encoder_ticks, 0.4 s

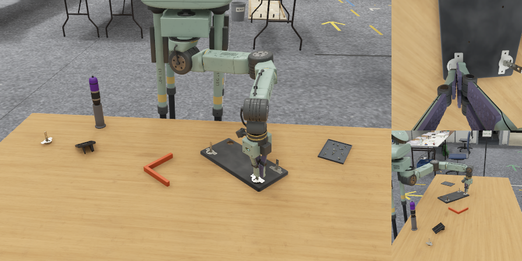R joints -67 97 94 78 -93 -94 -55, 733 308 60, -10 10 -99, -70 70 14, 0. Torso joints 613. Base. Camera 1741 213 788, -86 -10 -50, -11 99 -1
1287,3155,3120,2934,985,974,1418,0,613,0,0,2048

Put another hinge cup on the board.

1240,3134,3089,2959,973,1010,1435,0,613,0,0,2048
